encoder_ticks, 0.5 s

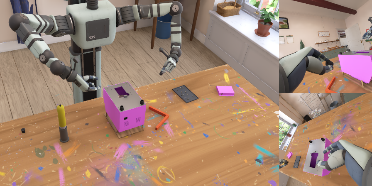R joints 139 50 23 102 -4 -31 28, 532 -165 290, -16 95 -28, 83 -3 -56, 18, tips 13 18 104, 13 60 105, 5 36 62, -8 34 56. L joints 125 60 -3 107 -60 -13 -52, 489 242 212, 27 -81 -52, -79 13 -61, 6, tips 13 -26 105, 13 -53 105, 6 -37 56, -9 -35 49. Torso joints 706. Base. Camera 1664 -603 1218, -67 40 -63, 47 88 7
3626,2620,2309,3206,2005,1698,2361,18,13,18,104,13,60,105,5,36,62,-8,34,56,3473,2733,2014,3271,1366,1899,1452,6,13,-26,105,13,-53,105,6,-37,56,-9,-35,49,706,0,0,2048

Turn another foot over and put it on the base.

3575,2609,2373,3271,1988,1802,2485,18,13,17,105,13,60,105,5,36,63,-8,34,56,3251,2607,2271,3246,1265,1964,1499,0,14,-32,103,14,-47,104,5,-36,57,-9,-35,49,706,0,0,2048
